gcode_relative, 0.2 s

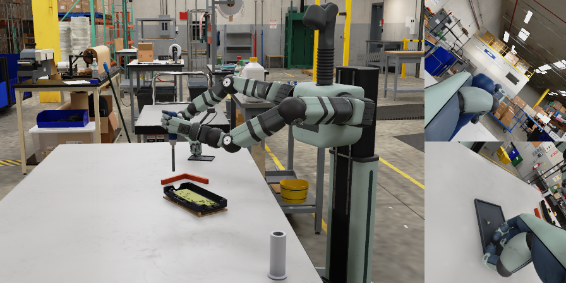R 352 -552 4, -1 4 -100, -6 100 4, 4, tips 14 28 90, 15 51 92, 5 37 62, -8 34 56. L 689 -78 295, 32 -93 21, -91 -36 -21, 0, tips 31 -53 87, 16 -30 65, 5 -27 63, -7 -23 59. Base. Camera 1300 1561 589, -43 -88 -22, -90 44 -1

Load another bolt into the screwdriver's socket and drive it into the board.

T1 G91 G1 X-0.2 Y-0.1 Z-3.4 A0.0 B0.0 C0.0 S3.7
